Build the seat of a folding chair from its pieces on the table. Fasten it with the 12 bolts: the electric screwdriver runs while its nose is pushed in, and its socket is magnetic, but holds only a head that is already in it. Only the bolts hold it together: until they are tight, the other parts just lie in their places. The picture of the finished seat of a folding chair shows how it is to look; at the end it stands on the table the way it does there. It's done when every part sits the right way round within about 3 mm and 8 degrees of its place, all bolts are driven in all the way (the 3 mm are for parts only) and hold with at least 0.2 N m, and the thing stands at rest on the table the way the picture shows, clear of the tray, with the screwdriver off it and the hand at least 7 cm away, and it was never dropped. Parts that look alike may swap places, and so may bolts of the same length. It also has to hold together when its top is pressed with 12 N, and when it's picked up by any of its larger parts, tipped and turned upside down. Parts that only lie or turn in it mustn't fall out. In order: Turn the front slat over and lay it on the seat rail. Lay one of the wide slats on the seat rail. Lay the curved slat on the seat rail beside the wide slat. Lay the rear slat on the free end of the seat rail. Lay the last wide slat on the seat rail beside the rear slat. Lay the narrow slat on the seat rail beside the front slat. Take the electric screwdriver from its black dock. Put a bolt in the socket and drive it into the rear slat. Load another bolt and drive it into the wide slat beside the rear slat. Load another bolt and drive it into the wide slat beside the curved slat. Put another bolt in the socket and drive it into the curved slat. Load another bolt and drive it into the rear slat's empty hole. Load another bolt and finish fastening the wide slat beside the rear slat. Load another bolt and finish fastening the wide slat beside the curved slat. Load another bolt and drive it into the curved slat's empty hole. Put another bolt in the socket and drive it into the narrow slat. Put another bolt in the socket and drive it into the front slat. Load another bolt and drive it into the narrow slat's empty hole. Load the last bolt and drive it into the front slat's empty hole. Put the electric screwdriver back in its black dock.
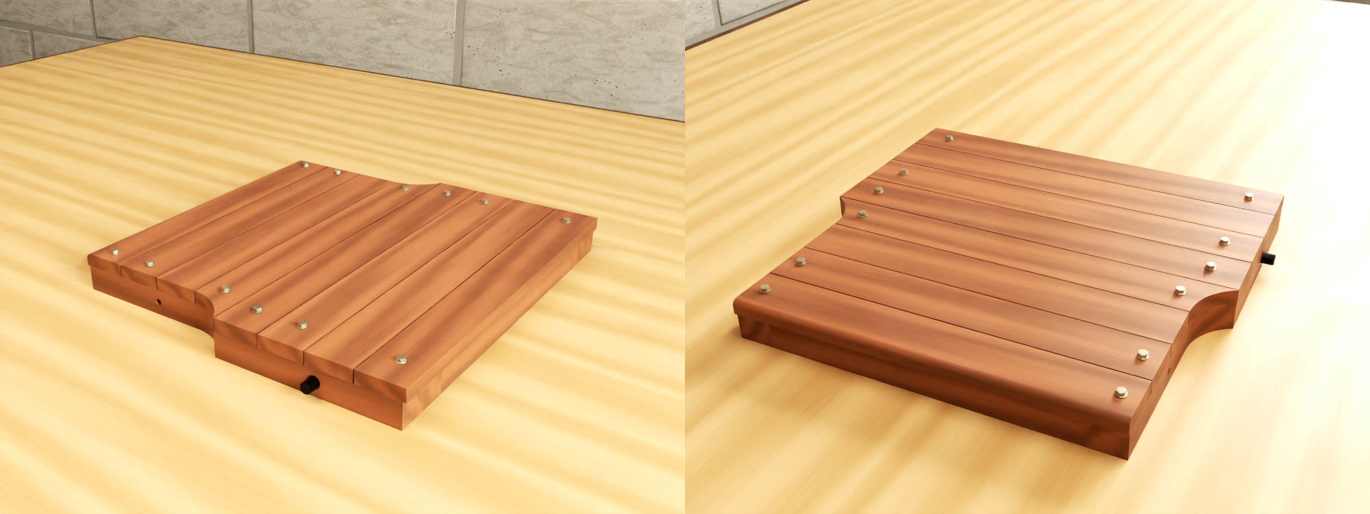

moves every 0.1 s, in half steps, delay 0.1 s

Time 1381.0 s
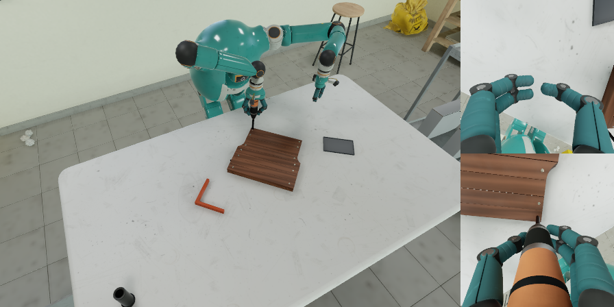C550 R527730509500600500402500521025t500479645i512522646m488519646e459643493 L610738542501600500453500412009t500514629i512487630m488487630e637683612

hold
Rt500516494
R498516500
hold
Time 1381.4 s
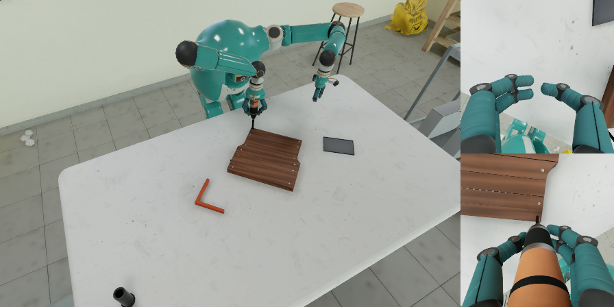C550 R527731509500600500402500521025t500479645i512522646m488519646e459644493 L610738542501600500453500412009t500514629i512487630m488487630e637683612

R496518499
hold
hold
hold
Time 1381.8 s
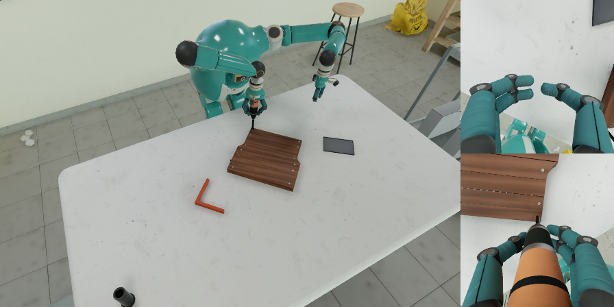C550 R527731509500600499402500521025t500479645i512522646m488519646e459644493 L610738542501600500453500412009t500514629i512487630m488487630e637683612

R498518500t500515494
hold
hold
hold
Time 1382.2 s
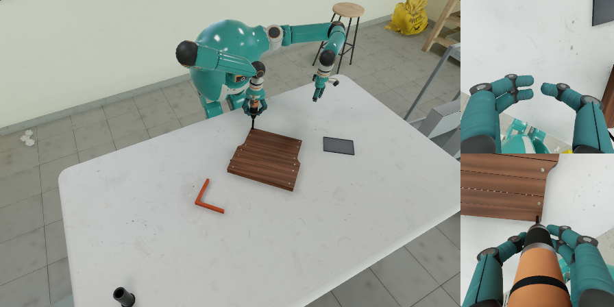C550 R527731509500600499402500521025t500479645i512522646m488519646e460644493 L610738542501600500453500412009t500514629i512487630m488487630e637683612

Rt500516494
hold
hold
hold
